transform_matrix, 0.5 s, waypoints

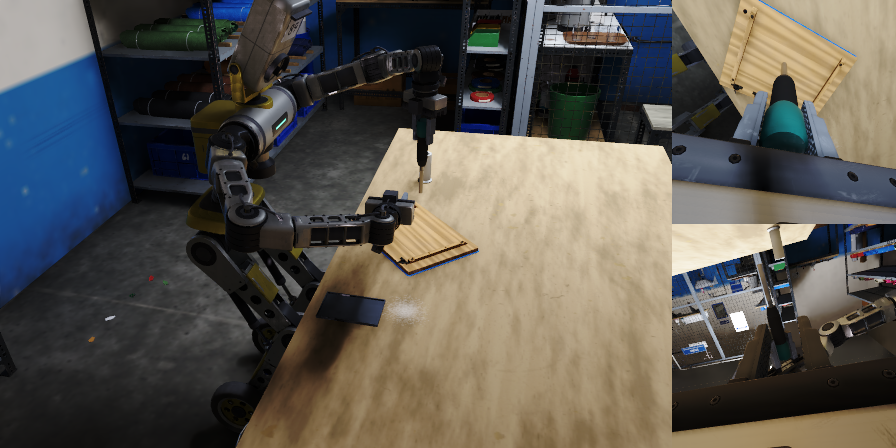R 465 -144 198, -1 99 -14, -100 -1 0, 30. L 500 37 287, 0 0 -100, 83 -56 0, 36. Base. Camera 692 -1417 888, -25 82 -51, 96 27 -4
right matrix: 0.002 -1.000 -0.007 0.465 -0.138 -0.007 0.990 -0.144 -0.990 -0.001 -0.138 0.198; gripper: 0.030
left matrix: 0.561 0.828 -0.004 0.500 0.828 -0.561 -0.002 0.037 -0.004 -0.002 -1.000 0.287; gripper: 0.036
base: 0.000 0.000 0.000

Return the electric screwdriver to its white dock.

right matrix: 0.002 -1.000 -0.007 0.465 -0.138 -0.007 0.990 -0.144 -0.990 -0.001 -0.138 0.199
left matrix: -0.004 1.000 -0.003 0.492 1.000 0.004 -0.002 0.171 -0.002 -0.003 -1.000 0.303; gripper: 0.026
